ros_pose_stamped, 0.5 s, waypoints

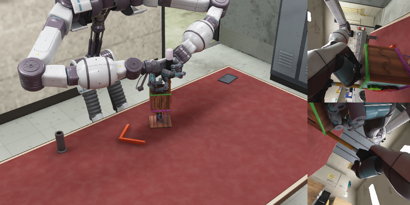R 672 39 335, 86 50 -3, -50 86 -1, 0, tips 48 76 128, 30 49 83, 8 48 82. L 568 -41 206, 62 -52 -59, 43 85 -31, 0, tips 23 -52 132, 28 -63 135, 9 -55 83. Base. Camera 1909 -1137 1180, -67 53 -51, 63 78 -2
right_pose: {position: {x: 0.6722, y: 0.0393, z: 0.3349}, orientation: {x: -0.190, y: 0.694, z: 0.178, w: 0.671}}
right_gripper: {position: 0.0000}
right_thumb: {thumb_x: 0.0479, thumb_y: 0.0760, thumb_z: 0.1282}
right_index: {index_x: 0.0297, index_y: 0.0491, index_z: 0.0831}
right_middle: {middle_x: 0.0078, middle_y: 0.0483, middle_z: 0.0824}
left_pose: {position: {x: 0.5680, y: -0.0407, z: 0.2061}, orientation: {x: 0.138, y: 0.880, z: -0.235, w: 0.389}}
left_gripper: {position: 0.0000}
left_thumb: {thumb_x: 0.0232, thumb_y: -0.0519, thumb_z: 0.1324}
left_index: {index_x: 0.0281, index_y: -0.0635, index_z: 0.1347}
left_middle: {middle_x: 0.0089, middle_y: -0.0551, middle_z: 0.0833}
base: {forward: 0.0000, left: 0.0000, turn_left: 0.000}

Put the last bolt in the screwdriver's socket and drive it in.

right_pose: {position: {x: 0.6723, y: 0.0394, z: 0.3394}, orientation: {x: -0.190, y: 0.693, z: 0.179, w: 0.672}}
right_thumb: {thumb_x: 0.0465, thumb_y: 0.0800, thumb_z: 0.1264}
right_index: {index_x: 0.0308, index_y: 0.0550, index_z: 0.0721}
right_middle: {middle_x: 0.0079, middle_y: 0.0560, middle_z: 0.0723}
left_pose: {position: {x: 0.5679, y: -0.0405, z: 0.2041}, orientation: {x: 0.138, y: 0.880, z: -0.235, w: 0.388}}
left_thumb: {thumb_x: 0.0253, thumb_y: -0.0598, thumb_z: 0.1282}
left_index: {index_x: 0.0291, index_y: -0.0563, index_z: 0.1305}
left_middle: {middle_x: 0.0089, middle_y: -0.0551, middle_z: 0.0835}
base: {forward: -0.0001, left: -0.0002, turn_left: 0.000}
